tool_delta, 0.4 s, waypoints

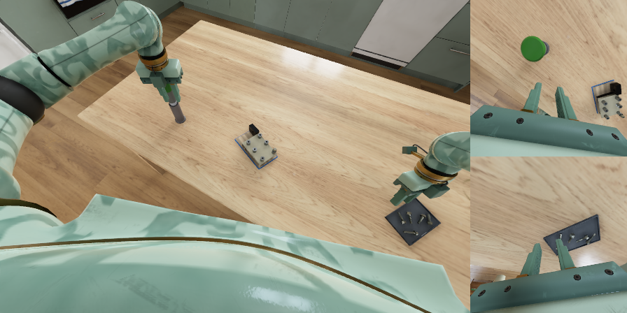R 514 526 119, 7 94 -33, 98 0 21, 29. L -210 410 432, 0 100 0, 100 0 0, 29. Base. Camera 602, 0 89 46, 100 0 0

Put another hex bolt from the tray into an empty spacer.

R472547526512482525500 B500500500
